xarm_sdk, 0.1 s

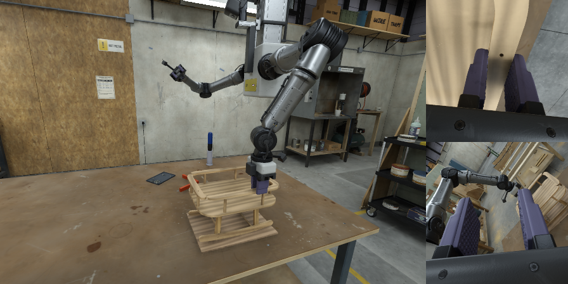R 516 -59 614, 1 100 0, 71 -1 -70, 42. L 238 610 201, -2 0 -100, -20 98 0, 21. Base. Camera 492 1196 519, -15 -96 -25, -99 15 3
right.set_servo_cartesian([515.8, -58.6, 614.0, -90.3, -45.3, 0.0])
right.set_gripper_position(379)
left.set_servo_cartesian([238.1, 610.1, 200.9, 179.8, -0.9, -168.3])
left.set_gripper_position(189)
base.move(0.0, 0.0, 0.0)

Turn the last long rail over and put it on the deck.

right.set_servo_cartesian([515.8, -58.6, 614.1, -90.3, -45.3, -0.1])
left.set_servo_cartesian([238.5, 610.4, 199.4, 179.8, -0.8, -168.3])
left.set_gripper_position(145)
